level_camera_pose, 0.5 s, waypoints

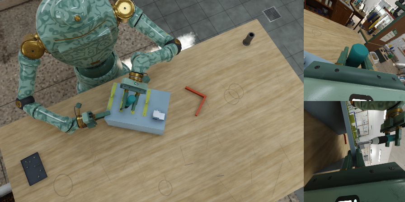R -228 1252 350, 96 -2 28, -2 -100 0, 12. L -106 1074 332, -26 28 -93, -89 -43 12, 35. Base. Camera 1384, 0 95 32, 100 0 0
R443813338596498528498400500012 L473768333474528407411457512035 B500500500

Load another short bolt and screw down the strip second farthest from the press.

R443815337596500528500400499000 L476770332475529408410458511000
